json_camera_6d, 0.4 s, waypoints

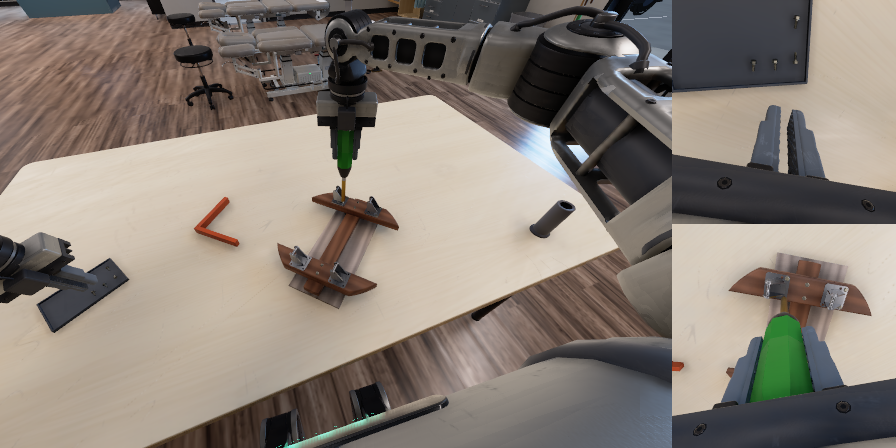R 20 -159 536, 0 64 77, 100 3 -2, 33. L -504 117 480, 11 47 88, 75 -62 24, 9. Base. Head -15 50. Camera 519, 0 -64 -77
{"right": {"position": [0.020, -0.159, 0.536], "rotation": [0.032, -0.768, 0.640, 0.999, 0.027, -0.017], "gripper": 0.033}, "left": {"position": [-0.504, 0.117, 0.480], "rotation": [-0.658, -0.627, 0.418, 0.745, -0.622, 0.240], "gripper": 0.009}, "base": [0.000, 0.000, 0.000], "head": [-0.262, 0.874]}

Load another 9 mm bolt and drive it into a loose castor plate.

{"right": {"position": [0.020, -0.160, 0.534], "rotation": [0.032, -0.768, 0.640, 0.999, 0.027, -0.017], "gripper": 0.023}, "left": {"position": [-0.536, 0.134, 0.501], "rotation": [-0.799, -0.465, 0.381, 0.601, -0.618, 0.506], "gripper": 0.009}, "base": [0.000, 0.000, 0.000], "head": [-0.262, 0.874]}
